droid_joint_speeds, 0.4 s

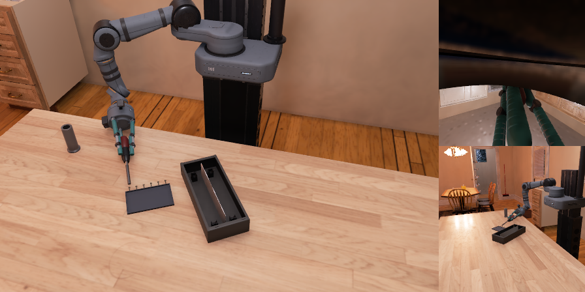R joints 93 -35 91 97 69 88 -84, 447 -263 40, 84 47 -28, -50 45 -73, 31. Torso joints 785. Base. Camera 1294 323 886, -74 -21 -64, -27 96 -1

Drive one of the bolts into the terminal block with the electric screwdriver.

[-0.02, 0.00, 0.01, -0.01, 0.02, 0.00, 0.00, 1.00, 0.000, 0.000, 0.000, 0.000]
